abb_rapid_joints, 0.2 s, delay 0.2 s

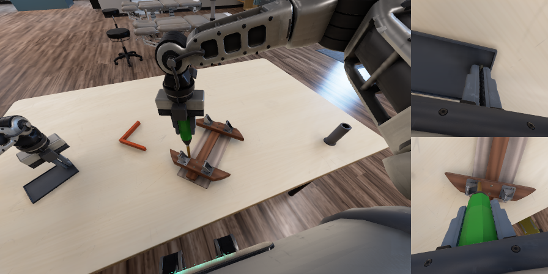R joints 105 20 -107 99 -77 76 92, 415 -40 201, -1 1 -100, -29 -96 -1, 33. L joints 60 44 -67 46 -107 76 39, 530 431 15, 0 0 -100, 62 -78 0, 4. Torso joints 412. Base. Head -15 50. Camera 115 -21 521, 62 -17 -77, -26 -97 0
T_ROB_R: MoveAbsJ [105.2,20.3,-107.4,99.5,-77.1,75.9,92.3], vmax, fine, tool0;
T_ROB_R: g_MoveTo 33.4;
T_ROB_L: MoveAbsJ [59.7,43.7,-66.8,46.4,-106.5,76.0,38.8], vmax, fine, tool0;
T_ROB_L: g_MoveTo 4.2;
Set_torso [412.2];
Set_base [0.0,0.0,0.0];
Set_head [-15.0,50.1];

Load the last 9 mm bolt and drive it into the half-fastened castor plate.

T_ROB_R: MoveAbsJ [105.2,20.1,-107.4,99.5,-77.2,75.9,92.5], vmax, fine, tool0;
T_ROB_R: g_MoveTo 23.4;
T_ROB_L: MoveAbsJ [59.8,43.2,-66.8,45.2,-106.5,75.9,38.2], vmax, fine, tool0;
T_ROB_L: g_MoveTo 7.1;
